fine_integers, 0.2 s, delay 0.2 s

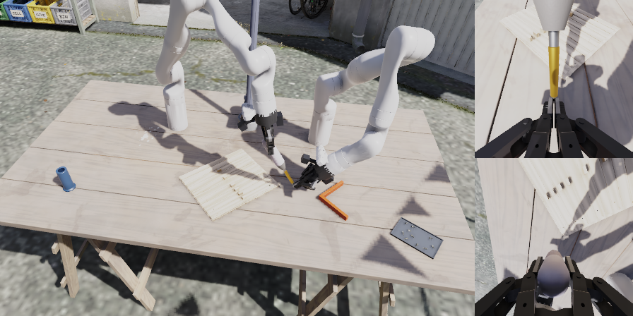R 399 126 226, 9 18 -98, -97 -22 -13, 35. L 399 248 56, 0 -67 -74, -100 0 0, 2. Camera 1323 159 1017, -72 -12 -68, -16 99 0
39901,12569,22559,-23103,18216,685,3519,39895,24804,5583,17920,-17946,6882,184

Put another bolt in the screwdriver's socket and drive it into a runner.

39902,12554,22703,-23081,18200,711,2540,39986,24932,6089,17914,-17940,6882,0
